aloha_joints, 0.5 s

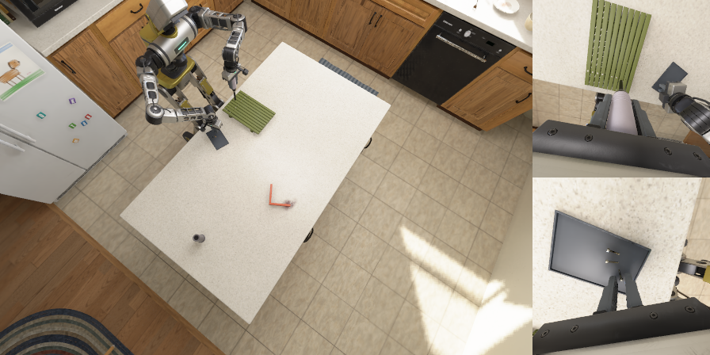R joints 89 46 -115 103 83 -65 139, 421 -212 24, 0 0 -100, -98 -18 0, 14. L joints 103 8 -82 75 100 -102 65, 461 -9 293, 0 -1 -100, -7 -100 1, 34. Torso joints 375. Base. Camera 1066 -690 1364, -13 27 -95, 85 53 4
[1.792, 0.144, -1.436, 1.302, 1.745, -1.781, 1.128, 0.31, 1.556, 0.805, -2.013, 1.804, 1.444, -1.134, 2.424, 0.13, 0.375, 0.000, 0.000, 0.000]

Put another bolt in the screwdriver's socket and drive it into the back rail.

[1.784, 0.148, -1.440, 1.312, 1.739, -1.773, 1.133, 0.22, 1.562, 0.829, -2.017, 1.796, 1.453, -1.132, 2.390, 0.08, 0.381, 0.000, 0.000, 0.000]
